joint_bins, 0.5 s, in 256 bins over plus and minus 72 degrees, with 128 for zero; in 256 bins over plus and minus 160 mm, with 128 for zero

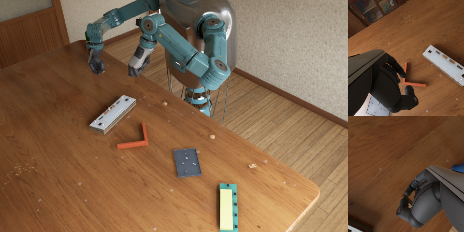R joints 69 32 -61 100 63 -101 124, 503 -122 107, -18 57 -80, 36 -72 -59, 1, tips 18 36 106, 18 58 108, 6 45 63. L joints 89 61 -49 120 90 -106 81, 429 250 312, -29 -34 -89, -87 -29 39, 12, tips 18 -28 106, 17 -66 108, 6 -44 74. Torso joints 254. Base. Camera 850 1333 1044, -35 -68 -64, -88 47 -1

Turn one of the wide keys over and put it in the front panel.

120 125 143 121 146 138 137 1 128 128 128 128 128 128 128 128 128 117 118 116 110 142 145 166 32 128 128 128 128 128 128 128 128 128 127 128 128 128
